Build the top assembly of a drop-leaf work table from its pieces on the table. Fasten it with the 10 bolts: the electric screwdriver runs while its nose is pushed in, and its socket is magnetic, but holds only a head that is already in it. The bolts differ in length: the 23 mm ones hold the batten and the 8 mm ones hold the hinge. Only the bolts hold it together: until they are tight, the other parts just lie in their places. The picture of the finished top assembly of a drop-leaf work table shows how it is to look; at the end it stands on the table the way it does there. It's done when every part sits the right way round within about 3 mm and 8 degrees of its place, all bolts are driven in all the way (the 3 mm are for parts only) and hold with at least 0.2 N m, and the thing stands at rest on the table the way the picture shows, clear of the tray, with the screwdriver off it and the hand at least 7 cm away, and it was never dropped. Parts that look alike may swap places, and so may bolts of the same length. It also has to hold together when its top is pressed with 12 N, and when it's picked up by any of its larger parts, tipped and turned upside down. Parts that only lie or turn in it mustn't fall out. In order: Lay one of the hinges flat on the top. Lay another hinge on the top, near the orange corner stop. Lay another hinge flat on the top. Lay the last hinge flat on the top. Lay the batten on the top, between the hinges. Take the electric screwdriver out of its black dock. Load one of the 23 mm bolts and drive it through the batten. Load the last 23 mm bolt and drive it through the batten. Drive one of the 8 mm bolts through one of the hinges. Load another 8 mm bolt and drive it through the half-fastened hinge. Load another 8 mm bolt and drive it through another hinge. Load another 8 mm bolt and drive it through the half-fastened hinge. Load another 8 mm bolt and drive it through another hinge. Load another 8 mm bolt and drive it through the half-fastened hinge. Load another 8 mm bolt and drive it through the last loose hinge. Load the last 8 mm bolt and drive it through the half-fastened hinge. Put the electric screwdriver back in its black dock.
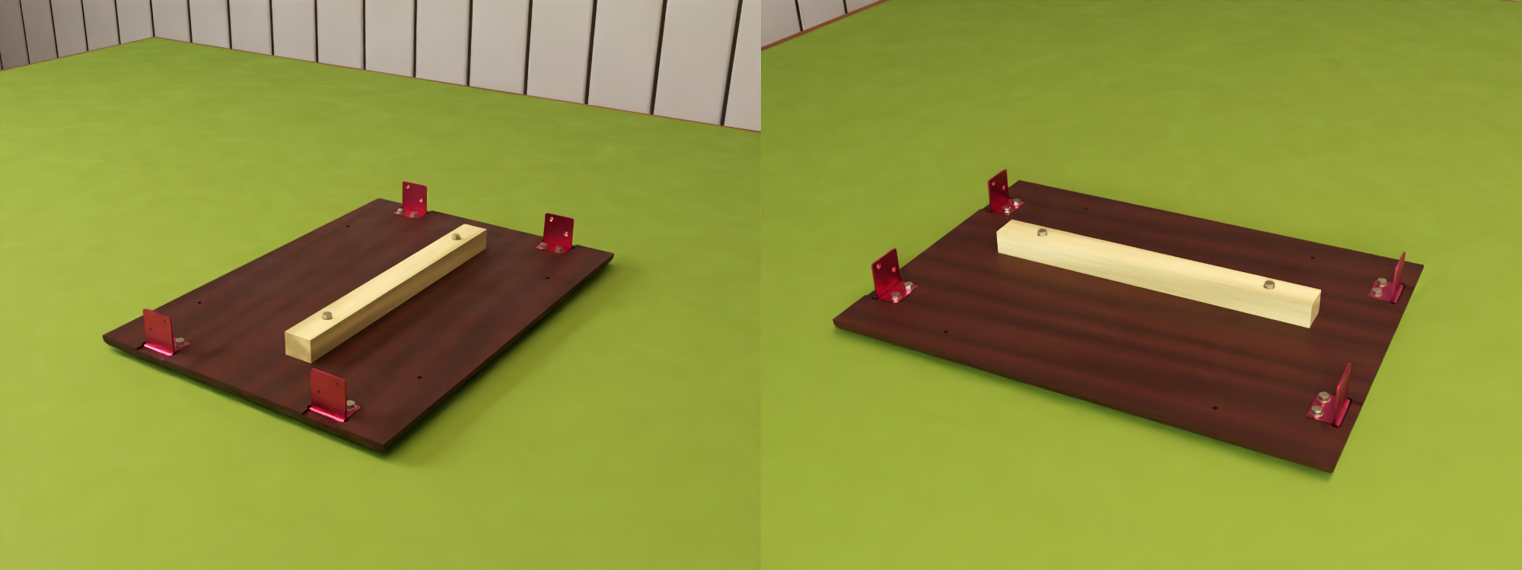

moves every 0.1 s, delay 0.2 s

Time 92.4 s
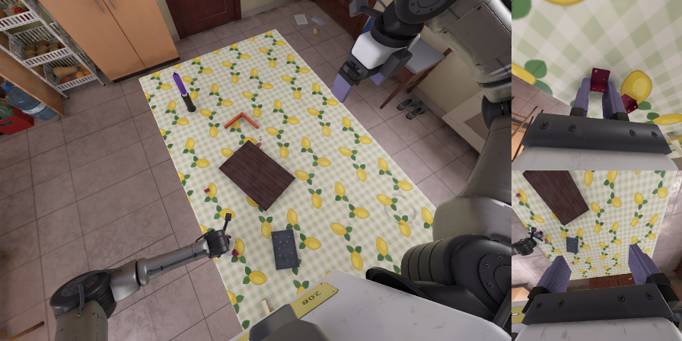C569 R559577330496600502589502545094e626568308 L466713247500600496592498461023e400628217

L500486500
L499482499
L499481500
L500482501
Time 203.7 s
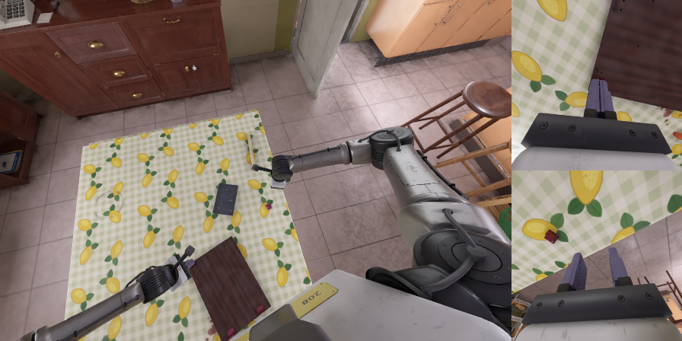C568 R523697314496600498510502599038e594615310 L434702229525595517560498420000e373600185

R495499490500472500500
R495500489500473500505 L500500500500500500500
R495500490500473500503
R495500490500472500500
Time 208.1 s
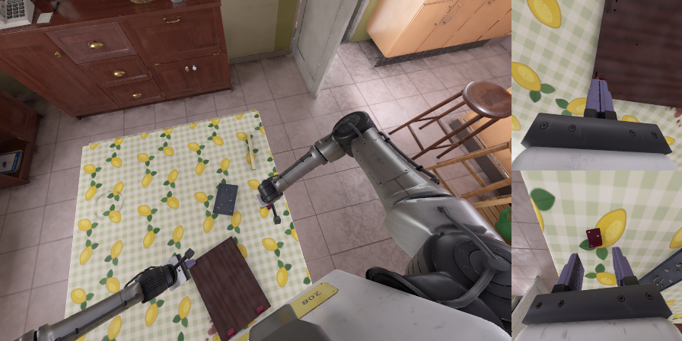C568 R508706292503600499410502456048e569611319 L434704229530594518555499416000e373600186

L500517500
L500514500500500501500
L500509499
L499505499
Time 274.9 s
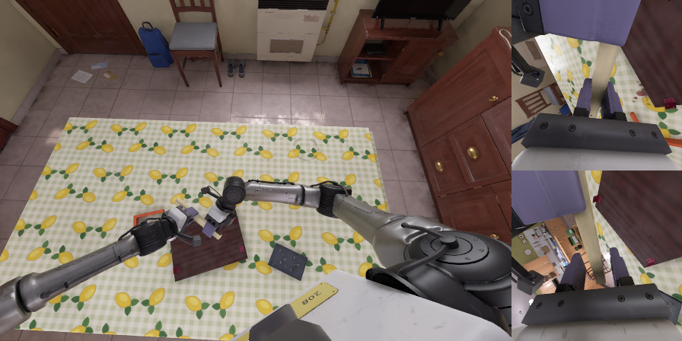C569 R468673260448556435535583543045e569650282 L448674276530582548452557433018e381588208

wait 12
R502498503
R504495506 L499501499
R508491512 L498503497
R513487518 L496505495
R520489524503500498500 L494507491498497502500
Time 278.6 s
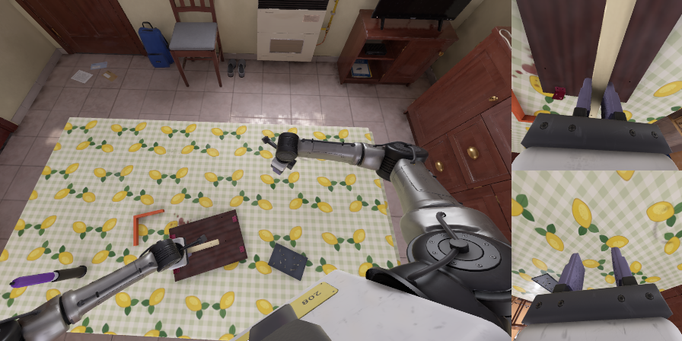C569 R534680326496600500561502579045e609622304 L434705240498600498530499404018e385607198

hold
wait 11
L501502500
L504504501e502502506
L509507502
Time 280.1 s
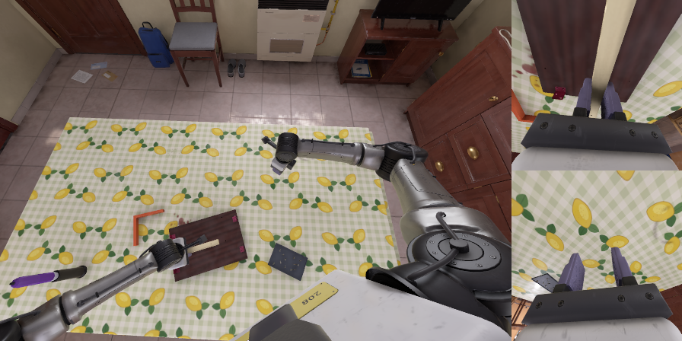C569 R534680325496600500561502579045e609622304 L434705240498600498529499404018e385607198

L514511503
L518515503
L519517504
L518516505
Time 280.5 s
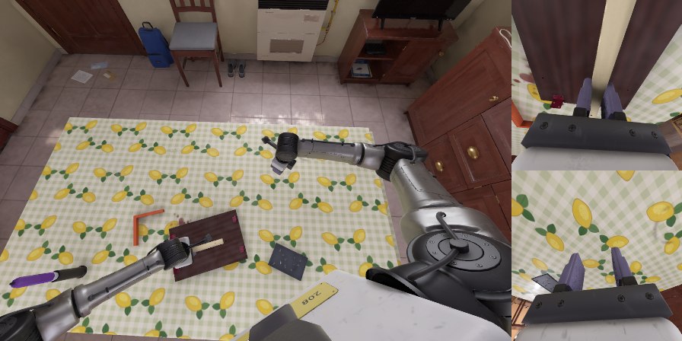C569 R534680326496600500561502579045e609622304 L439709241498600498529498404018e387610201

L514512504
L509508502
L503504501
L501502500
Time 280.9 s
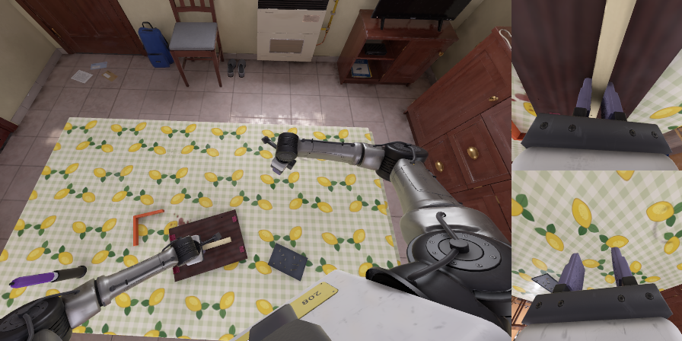C569 R534680326496600500561502579045e609622304 L446715243498600498530499404018e392617205

L500502500
L500502500
L500502500
L500502500
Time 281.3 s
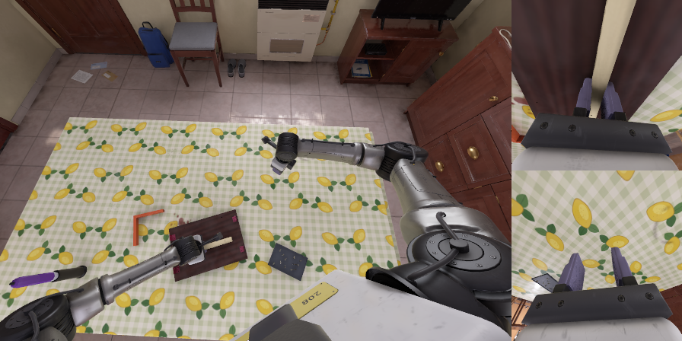C569 R534680325496600500561502579045e609622304 L446717243498600498529499404018e394618206

L500503500
hold
L500502500
hold
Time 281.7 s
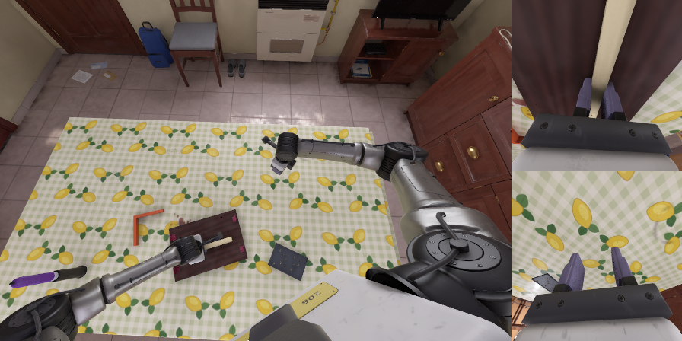C569 R534680325496600500561502579045e609622304 L446718243497600498530499404018e394618206

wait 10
L500502500500500500520
hold
hold
hold
hold
L500499500
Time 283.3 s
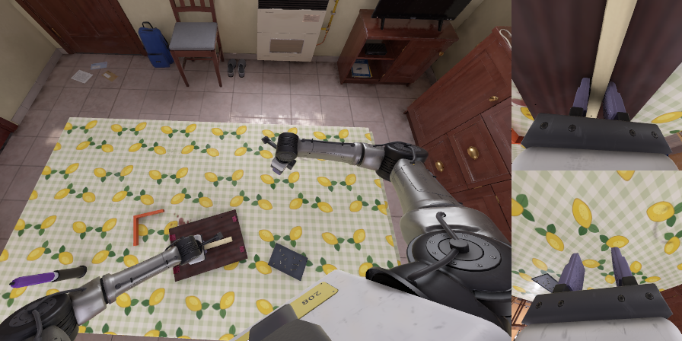C569 R534680326496600500561502579045e609622304 L446718243497600498530499405029e394619206

hold
hold
hold
hold
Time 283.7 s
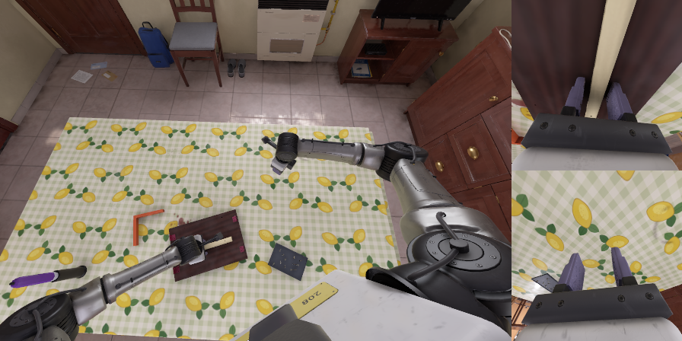C569 R534680326496600500561502579045e609622304 L446718243497600498530499405038e394619206

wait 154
L500497500
L500492500
L499485500
L497478500500499500500
L491473499500498500500
L482472497500496500505e483477488
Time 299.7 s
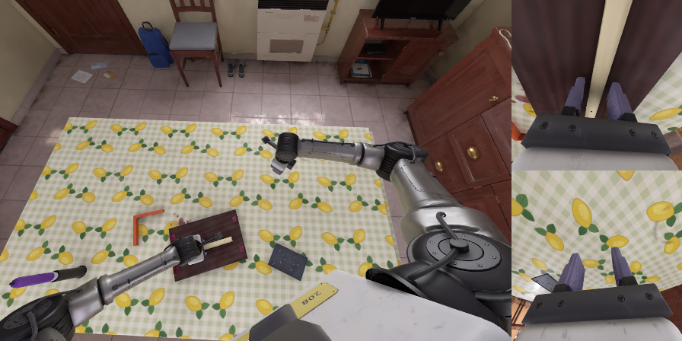C569 R534680326496600500561502579045e609622304 L446714243497600498530499404038e393617206

L472473495500493500500
L465475493500490500504
L459478491500489499500
L454479491500489499500
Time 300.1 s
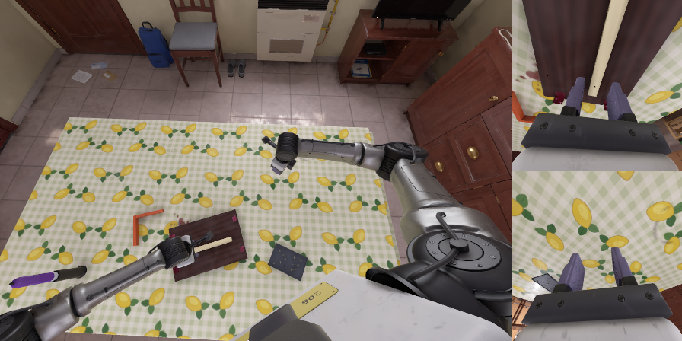C569 R534680326496600500561502579045e609622304 L438702242497600498536499407038e386608200

L453479492500489500500
L455480494500488500503
L455479494500488500500
L455478493500488500504e494475474
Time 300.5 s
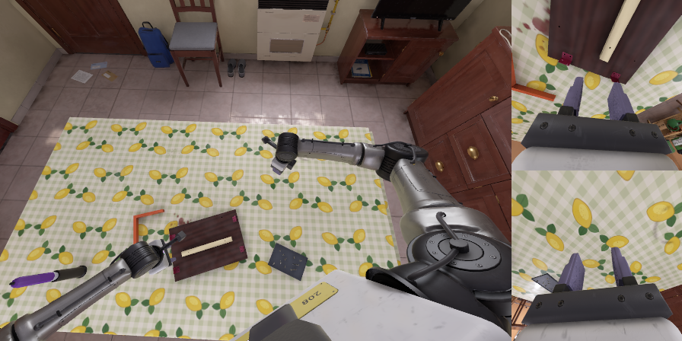C569 R534680325496600500561502579045e609622304 L419693237498600498551499414042e379596185

L455478493500488501500
L456478493499489500503
L456479492499489500500
L454480491500488500500
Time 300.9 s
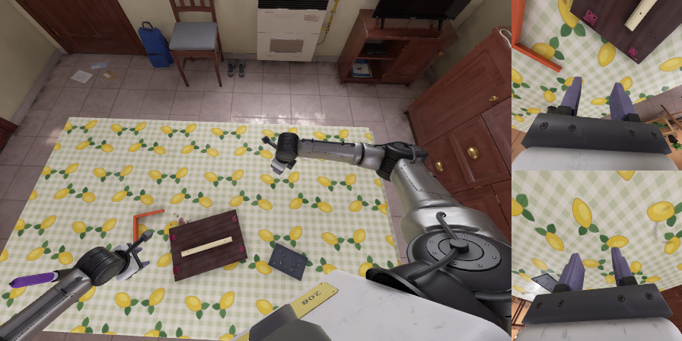C569 R534680325496600500561502579045e609622304 L399683234499600498566499425046e377585173

L453479491500488500500
L453478491500488500504
L453479492500488501500
L453480491500489501500
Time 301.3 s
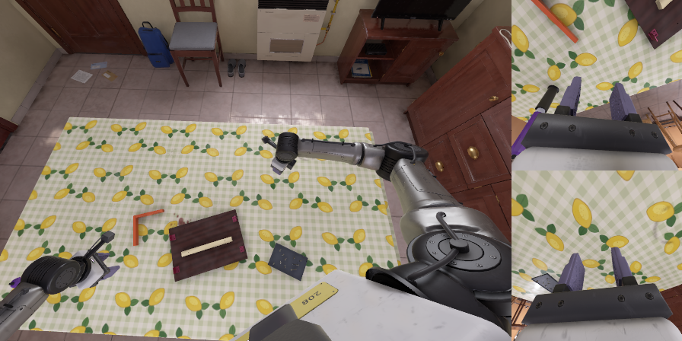C569 R534680325496600500561502579045e609622304 L379673230500600497578498438048e377579163

L454480492500489500500
L454478493500488500503
L454478493500488500500
L454478491500489500500
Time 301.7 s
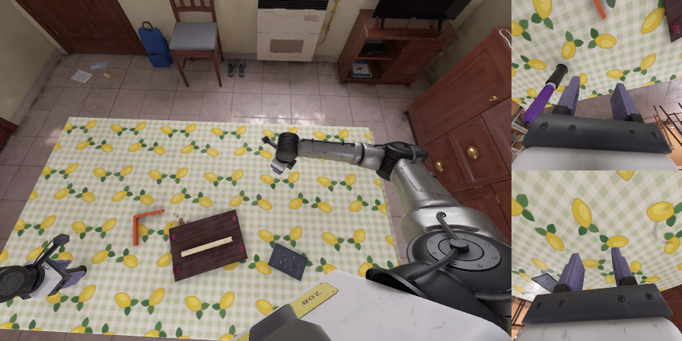C569 R534680325496600500561502579045e609622304 L359664226500600497588499453052e378575158

L454478491500489501500e498494506
L455480492500488501503
L459485494500490500500
L464490494499492500500
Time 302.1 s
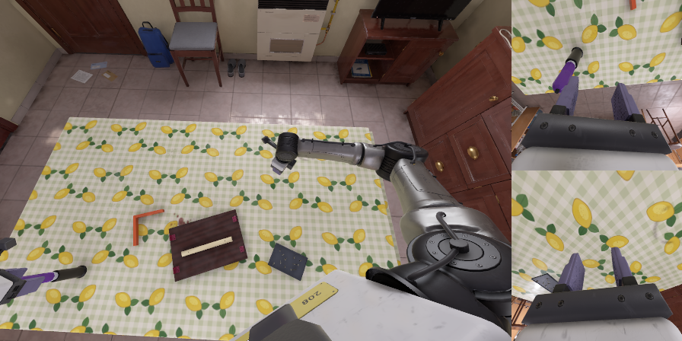C569 R534680325496600500561502579045e609621304 L338654222501600497595498469055e378573158

L473501495499495501500
L482511497500498501500
L491516499
L497515500500499500505
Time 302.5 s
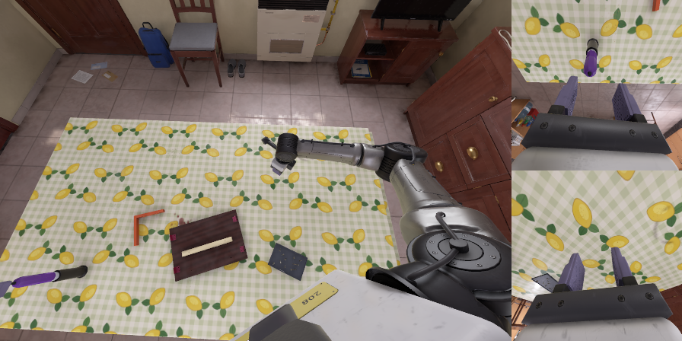C569 R528680324496600500562502578045e602621301 L315650221501600497598498480058e368574165

L500509501
hold
L500500499500500501497
hold
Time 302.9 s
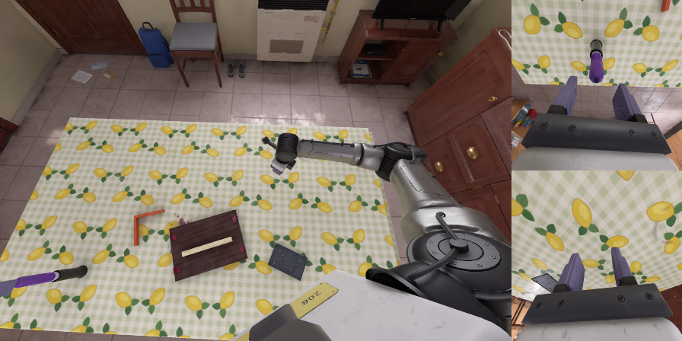C569 R528680324496600500562502578045e602621301 L313656221501600497598498481063e367577169

L500500500
L500500501500500500507
hold
hold
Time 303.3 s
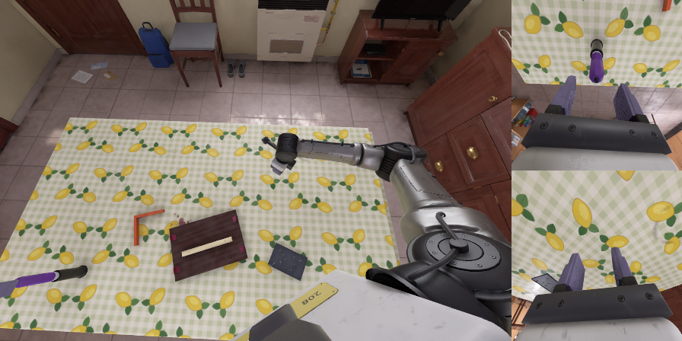C569 R528680324496600500562502578045e602621301 L313656220501600497598499481060e367577168

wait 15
L500500500500500500497
L500502499
L500504499500500500491
L500509499
L500514499500499500487
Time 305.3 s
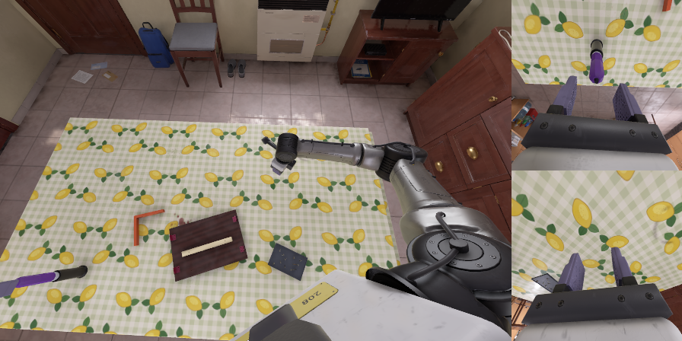C569 R528680324496600500562502578045e602621301 L313657220501600497598499481060e367577168

L500520498
L500525499500499500500
L500526500
L499523500
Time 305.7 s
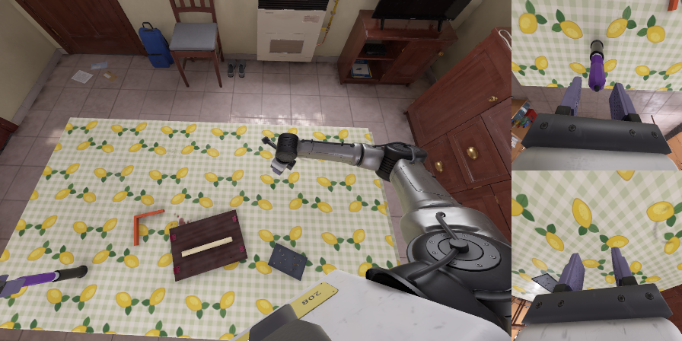C569 R528680324496600500562502578045e602621301 L312664220501600497598499482047e368579170

L499519500
L500514500500500500503
L500509500
L499506500
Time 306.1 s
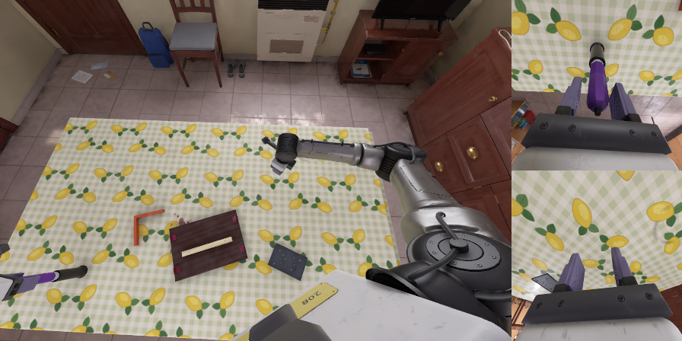C569 R528680324496600500562502578045e602621301 L312673220501600497598499482047e368585175

hold
L500501500500500500503
L500500500500500500460
L500500500500500500460
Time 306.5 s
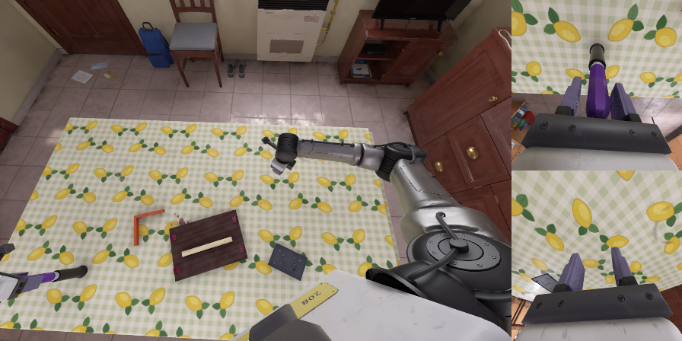C569 R528680324496600500562502578045e602621301 L312676220501600497598498482047e368587177

L500500500500500500460
L500500500500500500460
hold
hold
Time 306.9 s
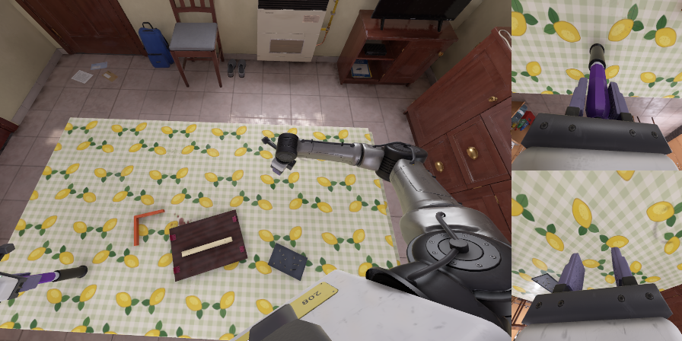C569 R528680324496600500562502578045e602621301 L312676220501600497598498482029e368587177

hold
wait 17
L499496500
L500490500
L500481500
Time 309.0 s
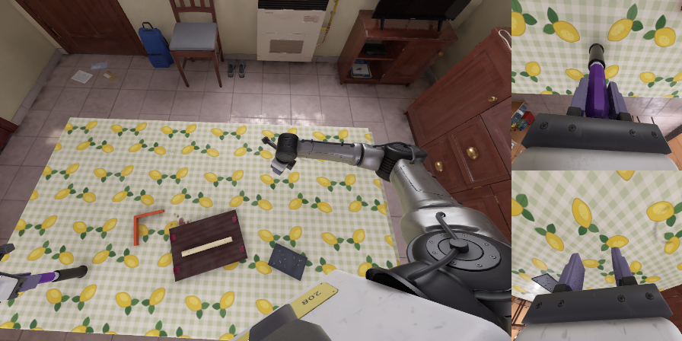C569 R528680324496600500562502578045e602621301 L312676220501600497598498482029e368587177

L501472500
L501465499
L500463498
L499462499e499481487
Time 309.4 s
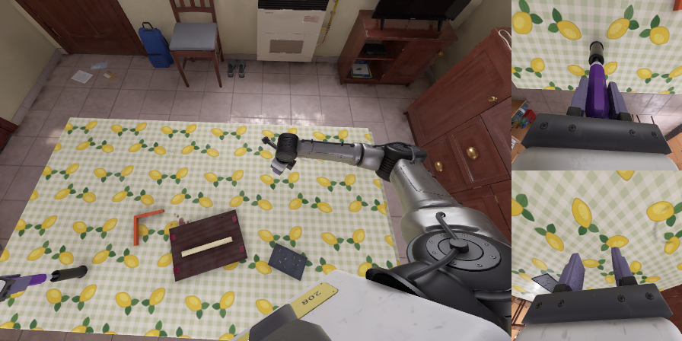C569 R528680324496600500562502578045e602621301 L313666220501600497598499482029e368583172

L499461500
L499464500
L499470500
L500479501
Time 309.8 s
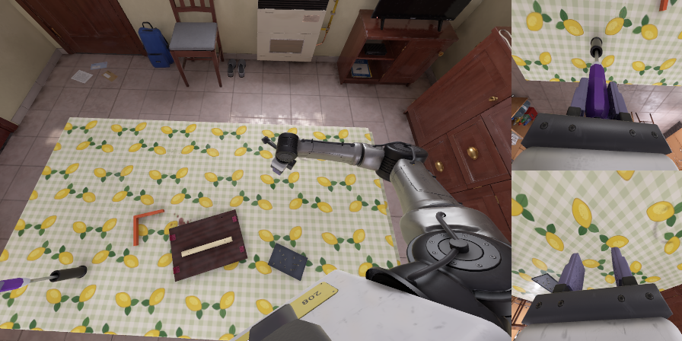C569 R528679324496600500562502578045e602621301 L313649219501600497598499482029e368574166

L500488501
L500494500
hold
L499499500
